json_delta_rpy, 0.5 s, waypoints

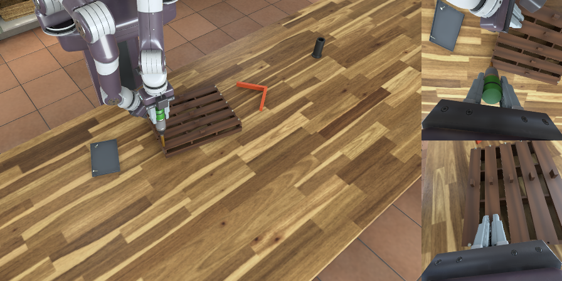R 316 8 61, 0 68 -74, 100 0 0, 8. L 463 -45 198, -4 0 -100, 0 100 0, 33. Base. Camera 1205 -315 1022, -54 34 -77, 52 85 1

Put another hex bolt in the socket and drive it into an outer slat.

{"right": {"position": {"x": -0.2, "y": 0.3, "z": -3.5}, "rotation": {"roll": -0.4, "pitch": 0.1, "yaw": 0.0}, "grip": 0.10}, "left": {"position": {"x": 0.7, "y": 0.7, "z": -7.3}, "rotation": {"roll": 0.1, "pitch": 0.0, "yaw": 0.0}, "grip": 0.00}, "base": {"forward": 0.0, "left": -0.1, "turn_left": 0.0}}
